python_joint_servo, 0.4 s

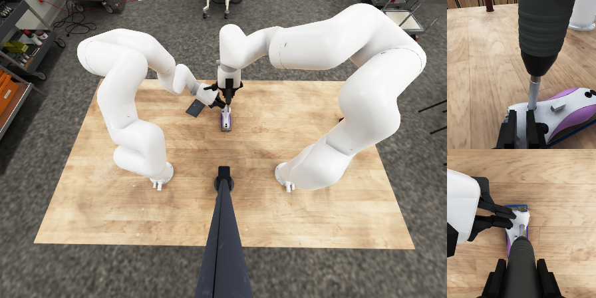R joints 51 4 -10 117 1 59 39, 424 -17 196, -1 -1 -100, 1 -100 1, 32. L joints 15 32 -1 118 73 71 -149, 454 22 67, -31 -85 -42, -94 34 0, 10. Camera -104 1 782, 36 0 -93, 1 -100 0
right.servo_j([0.882, 0.073, -0.176, 2.049, 0.015, 1.030, 0.686])
right.gripper.move(0.032)
left.servo_j([0.268, 0.558, -0.014, 2.061, 1.269, 1.248, -2.595])
left.gripper.move(0.010)

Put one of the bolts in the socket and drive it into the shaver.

right.servo_j([0.881, 0.061, -0.176, 2.065, 0.013, 1.023, 0.685])
right.gripper.move(0.020)
